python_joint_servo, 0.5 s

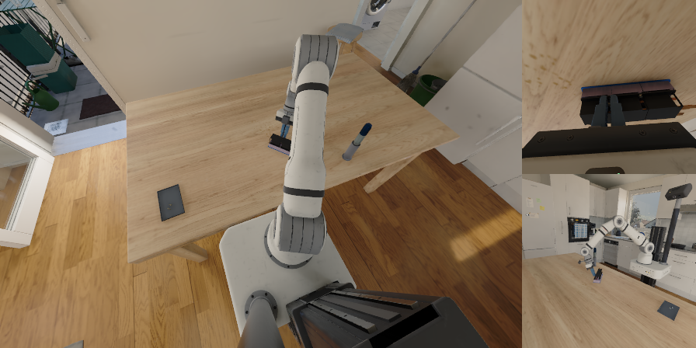R joints 26 52 87 9 62 17, 548 -207 811, -26 27 -93, -75 -66 1, 5. Torso joints 488. Base. Camera -13 126 1504, 48 -18 -86, -35 -94 0
arm.servo_j([0.457, 0.910, 1.523, 0.154, 1.082, 0.298])
arm.gripper.move(0.005)
torso.move(0.488)
base.move(0.000, 0.000, 0.000)

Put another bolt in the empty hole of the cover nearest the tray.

arm.servo_j([0.471, 0.904, 1.537, 0.187, 1.063, 0.272])
arm.gripper.move(0.004)
